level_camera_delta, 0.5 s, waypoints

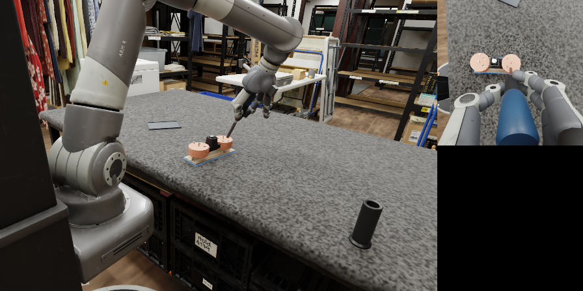R 99 250 871, -30 90 33, 74 0 67, 18, tips 0 -18 174, 30 13 175, 0 23 178, -30 103 174. Base. Camera 427, 3 40 92, 100 -7 0

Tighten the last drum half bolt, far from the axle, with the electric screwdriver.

R435469482494500494485t500522490i500491496m500473489r500506496 B500500500
